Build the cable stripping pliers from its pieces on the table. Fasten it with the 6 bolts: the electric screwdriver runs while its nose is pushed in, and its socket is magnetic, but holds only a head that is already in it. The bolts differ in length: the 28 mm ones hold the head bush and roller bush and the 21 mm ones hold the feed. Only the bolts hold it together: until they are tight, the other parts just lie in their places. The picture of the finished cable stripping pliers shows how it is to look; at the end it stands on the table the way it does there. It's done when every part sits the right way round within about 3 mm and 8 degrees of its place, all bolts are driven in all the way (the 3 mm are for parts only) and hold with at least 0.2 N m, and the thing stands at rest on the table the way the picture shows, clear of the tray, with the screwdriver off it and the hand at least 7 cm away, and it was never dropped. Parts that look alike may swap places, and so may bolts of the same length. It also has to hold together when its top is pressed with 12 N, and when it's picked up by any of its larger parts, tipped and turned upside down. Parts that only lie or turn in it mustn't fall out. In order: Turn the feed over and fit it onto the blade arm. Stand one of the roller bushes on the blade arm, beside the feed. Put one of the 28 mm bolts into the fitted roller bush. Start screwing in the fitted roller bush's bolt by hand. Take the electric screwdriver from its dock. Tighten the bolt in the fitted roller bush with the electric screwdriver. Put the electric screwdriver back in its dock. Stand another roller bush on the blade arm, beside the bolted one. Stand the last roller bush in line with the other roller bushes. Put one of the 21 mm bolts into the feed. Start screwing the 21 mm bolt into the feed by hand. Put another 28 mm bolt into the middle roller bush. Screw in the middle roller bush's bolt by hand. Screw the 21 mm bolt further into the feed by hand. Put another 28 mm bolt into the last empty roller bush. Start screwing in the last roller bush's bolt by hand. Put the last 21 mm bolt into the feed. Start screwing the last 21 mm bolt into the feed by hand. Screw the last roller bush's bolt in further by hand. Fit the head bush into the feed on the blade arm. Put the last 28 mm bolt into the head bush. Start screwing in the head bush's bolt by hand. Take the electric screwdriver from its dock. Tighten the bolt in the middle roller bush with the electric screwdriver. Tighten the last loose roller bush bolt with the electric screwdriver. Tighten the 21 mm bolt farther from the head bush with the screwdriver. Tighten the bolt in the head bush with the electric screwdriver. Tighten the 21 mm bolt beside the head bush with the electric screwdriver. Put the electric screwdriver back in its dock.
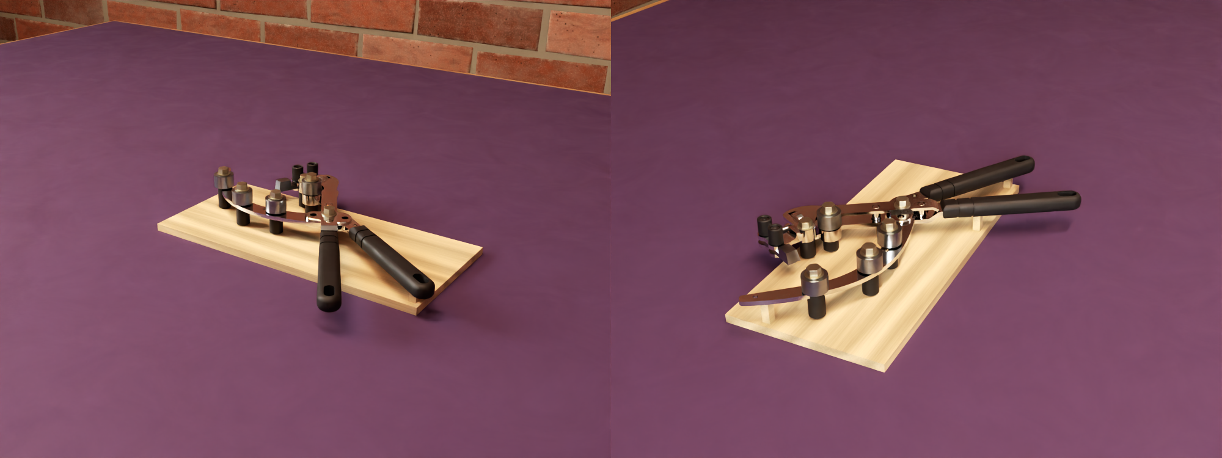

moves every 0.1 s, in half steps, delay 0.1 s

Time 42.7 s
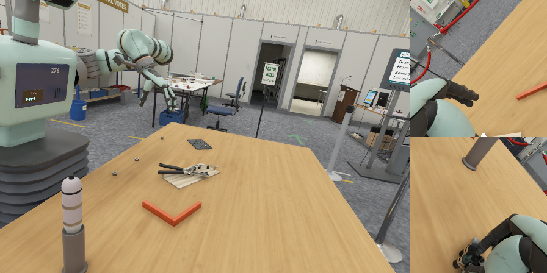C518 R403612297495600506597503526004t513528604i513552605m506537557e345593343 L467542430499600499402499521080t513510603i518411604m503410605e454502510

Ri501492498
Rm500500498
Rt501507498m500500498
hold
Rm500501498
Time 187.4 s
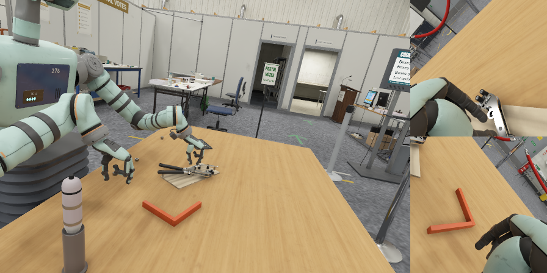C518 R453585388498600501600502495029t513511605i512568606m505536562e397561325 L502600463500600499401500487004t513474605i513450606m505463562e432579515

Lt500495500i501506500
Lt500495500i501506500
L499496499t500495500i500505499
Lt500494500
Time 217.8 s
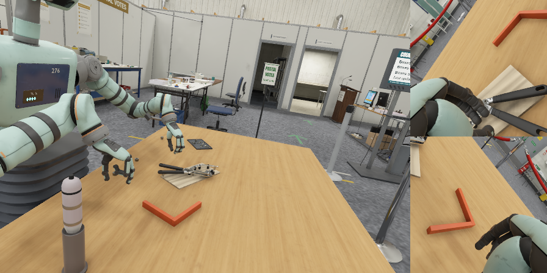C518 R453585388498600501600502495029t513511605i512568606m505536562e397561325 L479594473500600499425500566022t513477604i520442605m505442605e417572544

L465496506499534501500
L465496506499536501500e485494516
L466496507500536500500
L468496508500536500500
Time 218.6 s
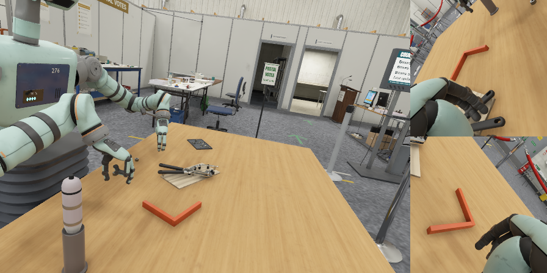C518 R453585388498600501600502495029t513511605i512568606m505536562e397561325 L464593476499600500471500596028t512481604i520441605m505440605e411568552

L468496508500536500500
L468496508500536500500
L466498507501536501500
L465500508501536501500e500496503
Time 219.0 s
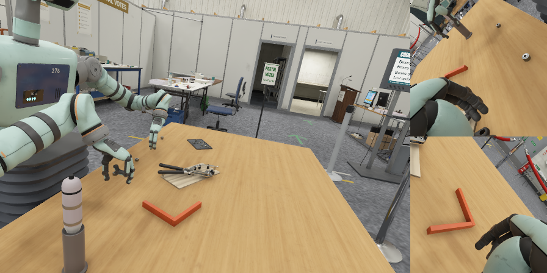C518 R453585388498600501600502495029t513511605i512568606m505536562e397561325 L457593478500600500498500600028t512481604i520441605m505440605e411565554

L466502510500534500500
L465508508500534500500
L466516507501536501500
L470522505501532501500
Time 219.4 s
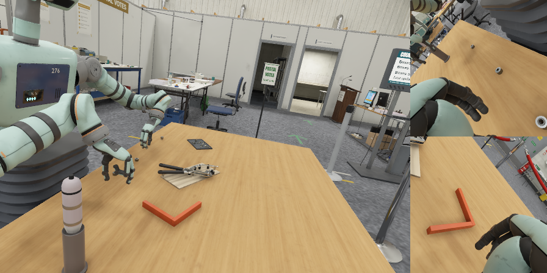C518 R453585388498600501600502495029t513511605i512568606m505536562e397561325 L449595480500600500525500597028t512481604i520441605m505440605e410565554

L476522505500526500500
L482514502500518500500
L489506500501508501500
L494500500501504501500
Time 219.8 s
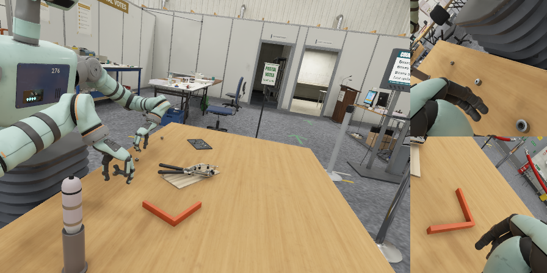C518 R453585388498600501600502495029t513511605i512568606m505536562e397561325 L444600480499600500542500591028t512481604i520441605m505440605e409566554

hold
hold
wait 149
Lt500501500i500498500m500501500
Lt500507502i499491502m499507497
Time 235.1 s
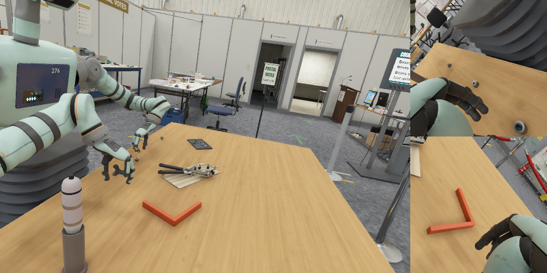C518 R453585388498600501600502495029t513511605i512568606m505536562e397561325 L444600481499600501543500590028t512481604i520440605m505440605e409566554

Lt500517501i497481501m499518482
Lt500525499i495477499m500522466
Lt500523498i494480497m500516466
Li495488497m501506478
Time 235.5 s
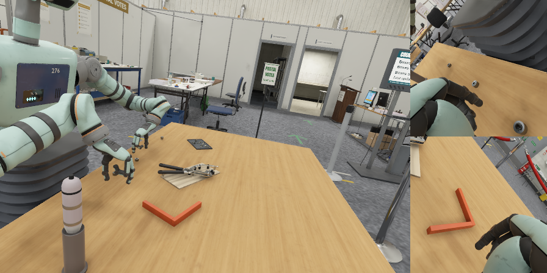C518 R453585388498600501600502495029t513511605i512568606m505536562e397561325 L444600481499600501543500590051t512504605i516417606m504463574e409566554

Lm501500489
Lm500499494
hold
Lm500500499
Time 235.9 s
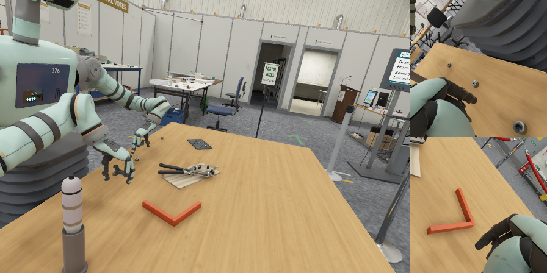C518 R453585388498600501600502495029t513511605i512568606m505536562e397561325 L444600481499600501543500590059t512510603i513413604m505463563e409566554

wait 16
Lt500496501i500501500
L497498500500500497500t500489501i500507501
L496498502497500494500t500484501i500512501
L493498502492500488500i500510499e473518500
L490500502489500479500t500489500i500506499
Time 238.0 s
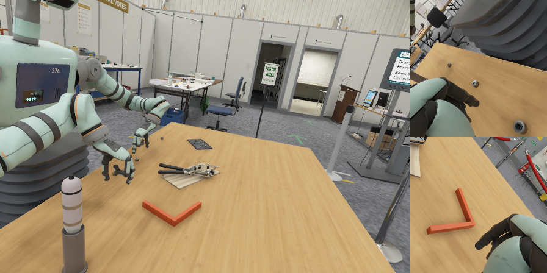C518 R453585388498600501600502495029t513511605i512568606m505536562e397561325 L444600481502600499543500590042t512498605i513424607m505463563e406568554

L487500505489500474500t500488500i500506499
L487500505488500472500t500487500i500510500
L487500505488500472500i500511500
L488500508488500472500t500498500i500505500e429536486
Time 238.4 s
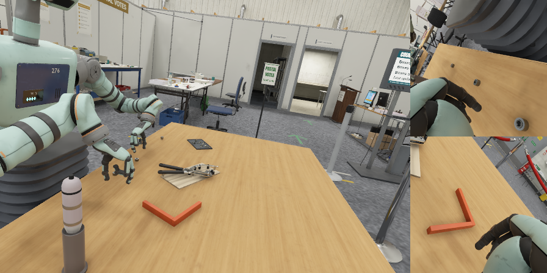C518 R453585388498600501600502495029t513511605i512568606m505536562e397561325 L443600481522597490543500590023t512484605i513433606m505463563e392574555

L489502506488500472500t500498500i500505500
L487502505488500472500t501495499i501507499m500500499
L487500505488500472500t502482495i502519495m500500497
L487500505486500471500t503471490i504529489
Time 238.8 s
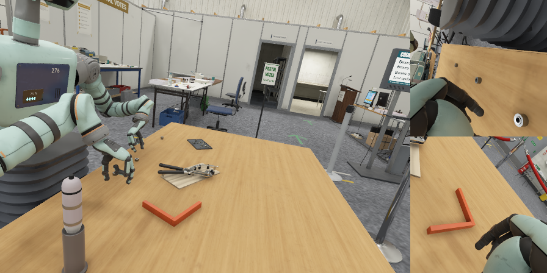C518 R453585388498600501600502495029t513511605i512568606m505536562e397561325 L441601482542589480543500590015t513480604i513441605m505463562e375581550

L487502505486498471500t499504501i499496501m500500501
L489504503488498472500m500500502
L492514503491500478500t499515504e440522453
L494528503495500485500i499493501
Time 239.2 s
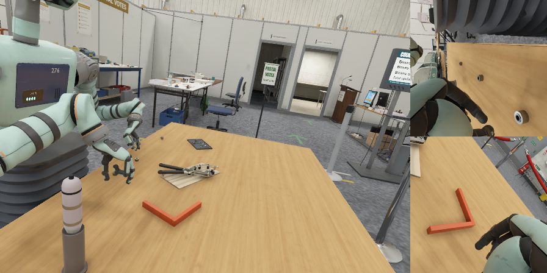C518 R453585388498600501600502495029t513511605i512568606m505536562e397561325 L439602483560575472542500591010t513476604i513444605m505463562e359586540

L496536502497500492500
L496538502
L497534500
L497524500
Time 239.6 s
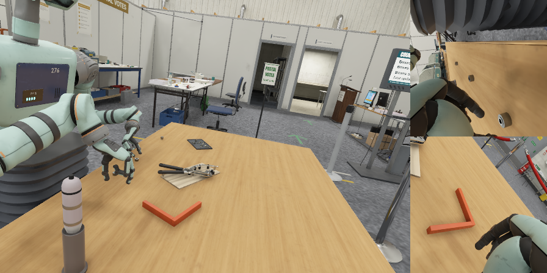C518 R453585388498600501600502495029t513511605i512568606m505536562e397561325 L439610484564571470542500591016t513481605i513440605m505463562e354588534

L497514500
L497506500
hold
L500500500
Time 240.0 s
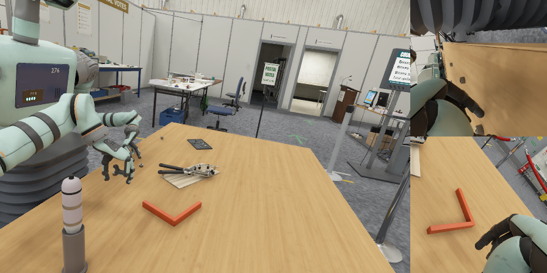C518 R453585388498600501600502495029t513511605i512568606m505536562e397561325 L439613484564571471542500591016t513481605i513440605m505463562e353589533

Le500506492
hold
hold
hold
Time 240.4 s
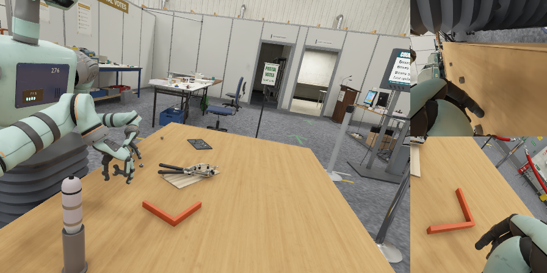C518 R453585388498600501600502495029t513511605i512568606m505536562e397561325 L439614484564571471542500591016t513481605i513440605m505463562e353589532

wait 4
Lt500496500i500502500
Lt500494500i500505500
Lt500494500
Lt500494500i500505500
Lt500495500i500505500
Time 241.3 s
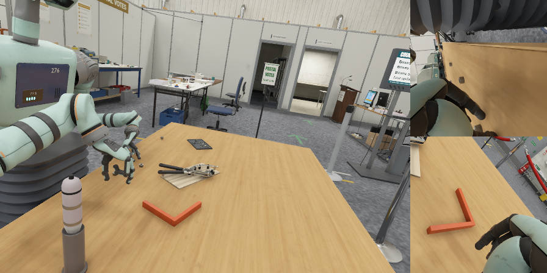C518 R453585388498600501600502495029t513511605i512568606m505536562e397561325 L439614484564571471542500591008t512475605i513445605m505463562e353589532

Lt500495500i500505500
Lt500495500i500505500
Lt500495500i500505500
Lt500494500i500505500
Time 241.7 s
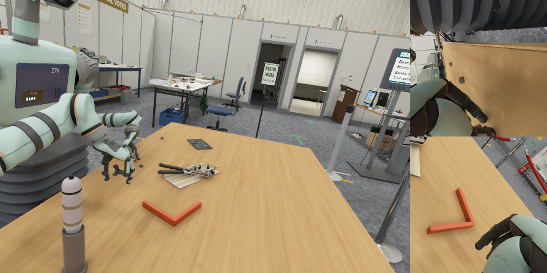C518 R453585388498600501600502495029t513511605i512568606m505536562e397561325 L439614484564571471542500591000t512469605i513451606m505463562e353589532

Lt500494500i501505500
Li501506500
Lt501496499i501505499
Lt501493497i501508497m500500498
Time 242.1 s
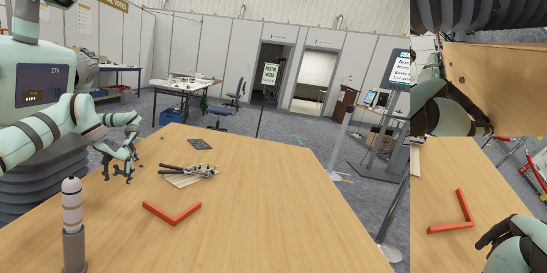C518 R453585388498600501600502495029t513511605i512568606m505536562e397561325 L439613484564571471542500591000t513465605i514455606m505463562e353589532

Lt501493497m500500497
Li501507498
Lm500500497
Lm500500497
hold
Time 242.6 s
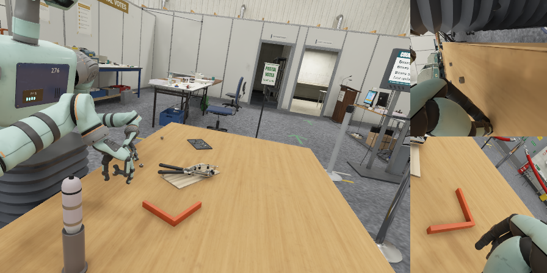C518 R453585388498600501600502495029t513511605i512568606m505536562e397561325 L439614484564571471542500591000t513464604i514456606m505463558e353589532

Lm500500498
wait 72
L499496499t501496499i501503499m500500501
L499494499t500506500i500495500m500500503
L499486501t500515500i499487500m500500505
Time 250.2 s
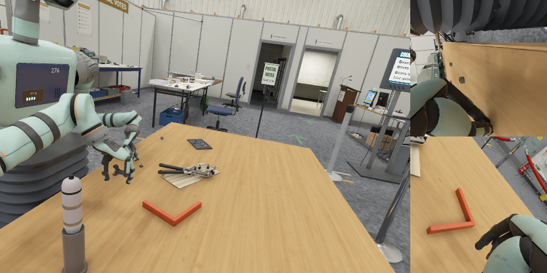C518 R453585388498600501600502495029t513511605i512568606m505536562e397561325 L439613483564571471542500591000t513465605i514455606m505463557e353589532

L499478501t500516500i498484500m500500505
L504472496503500506500i499488500m500500502
L510470490506498514500m500500502
L516474482509498519500
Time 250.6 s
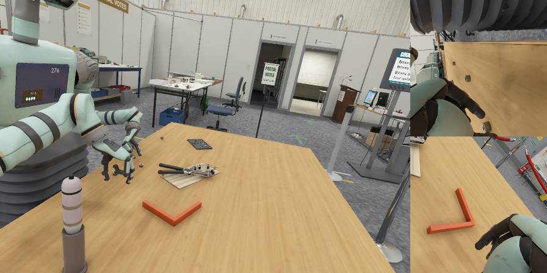C518 R453585388498600501600502495029t513511605i512568606m505536562e397561325 L440609483561574472542499591015t513480605i513441606m505463561e356588535

L520480478512498528500
L523482475514498532500
L525482476514498532500e616482528
L523480475513498533500
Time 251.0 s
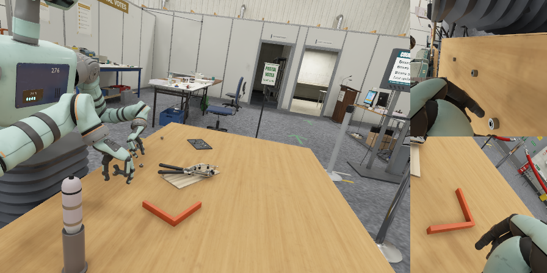C518 R453585388498600501600502495029t513511605i512568606m505536562e397561325 L444605478544588481540499591017t513481604i513440606m505463562e375586544

L523480475513498533500
L523482475514498535500
L523484475515498533500e602466491
L525484476512498531500
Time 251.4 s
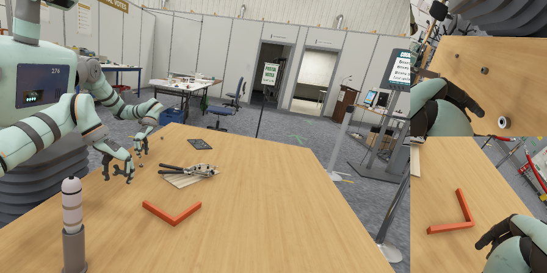C518 R453585388498600501600502495029t513511605i512568606m505536562e398561325 L450602473517598494539499592017t513481604i513440606m505463562e406577547

R497498500501498499500 L522484477511498529500
L515488484508498521500
R497496500500500500500 L508492491503498511500
L501494496502500504500
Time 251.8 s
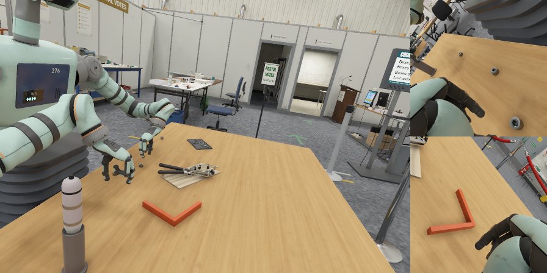C518 R453585388498600501600502496029t513511605i512568606m505536562e397561325 L453600469500600500538500593017t513481604i513440606m505463562e418572544

hold
L497496500500500500500
hold
hold
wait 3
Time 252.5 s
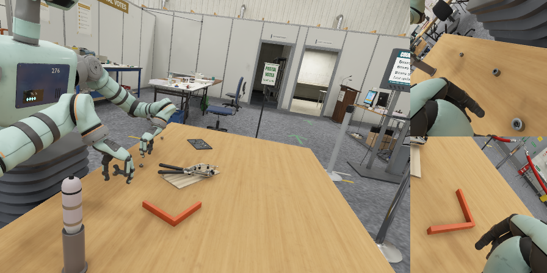C518 R453585388498600501600502495029t513511605i512568606m505536562e397561325 L453600469499600501538499593017t513481604i513440606m505463562e419572544

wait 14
L497498500497500497500
L496500502495500493500
L492506500494500483500
L487510502491500475500
